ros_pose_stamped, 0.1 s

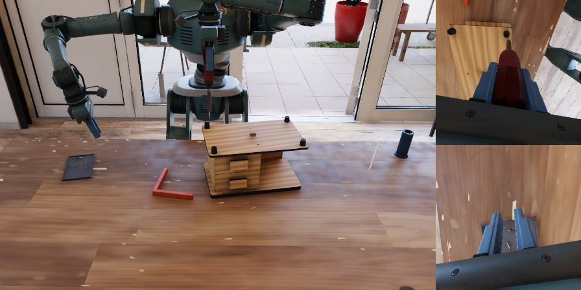R 388 -356 146, -7 26 -96, 97 26 0, 18. L 378 29 383, 0 0 -100, -100 0 0, 31. Base. Camera 1442 70 753, -85 -1 -53, -2 100 0
right_pose: {position: {x: 0.3875, y: -0.3555, z: 0.1462}, orientation: {x: -0.604, y: -0.785, z: -0.085, w: 0.109}}
right_gripper: {position: 0.0180}
left_pose: {position: {x: 0.3778, y: 0.0286, z: 0.3828}, orientation: {x: -0.707, y: 0.707, z: -0.001, w: 0.001}}
left_gripper: {position: 0.0310}
base: {forward: 0.0000, left: 0.0000, turn_left: 0.000}

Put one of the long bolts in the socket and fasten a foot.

right_pose: {position: {x: 0.3880, y: -0.4006, z: 0.1214}, orientation: {x: -0.587, y: -0.806, z: -0.047, w: 0.064}}
left_pose: {position: {x: 0.3778, y: 0.0286, z: 0.3839}, orientation: {x: -0.707, y: 0.707, z: -0.001, w: 0.001}}
left_gripper: {position: 0.0000}
base: {forward: 0.0001, left: 0.0000, turn_left: 0.000}
